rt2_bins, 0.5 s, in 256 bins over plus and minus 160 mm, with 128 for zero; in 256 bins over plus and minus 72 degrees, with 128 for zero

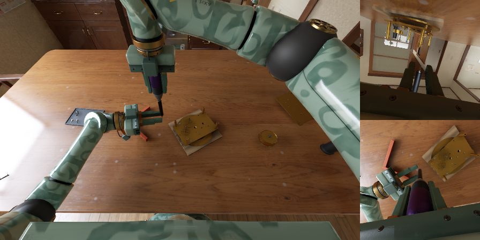R 489 68 241, -1 0 -100, -2 -100 0, 33. L 483 82 102, 21 -97 -12, 98 22 0, 22. Base. Head 0 55. Camera 167 0 534, 57 0 -82, 0 -100 0

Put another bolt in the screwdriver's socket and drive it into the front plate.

0 134 109 136 128 128 128 255 122 166 137 138 120 125 205 128 128 128 128 128
